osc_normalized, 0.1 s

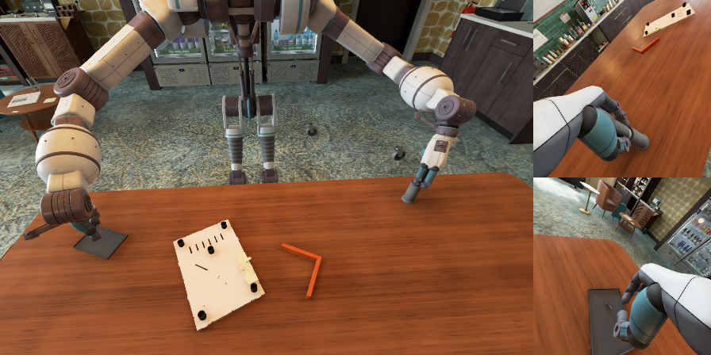R 614 -522 811, 0 2 -100, -84 -54 -1, 6, tips 24 39 133, 26 77 136, 8 54 93. L 502 627 874, -4 7 -100, -87 50 7, 19, tips 21 -38 152, 34 -78 155, 8 -75 154. Base. Camera 1112 38 1487, -73 3 -68, 5 100 -2

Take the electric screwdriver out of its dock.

[0.000, 0.000, 0.000, 0.000, 0.000, 0.000, 0.89, 0.000, 0.000, 0.000, 0.000, 0.000, 0.000, 0.000, 0.000, 0.000, -0.001, 0.000, 0.011, 0.000, 0.000, 0.000, 0.93, 0.000, 0.000, 0.000, 0.000, 0.000, 0.000, 0.000, 0.000, 0.000, 0.000, 0.000, 0.000]
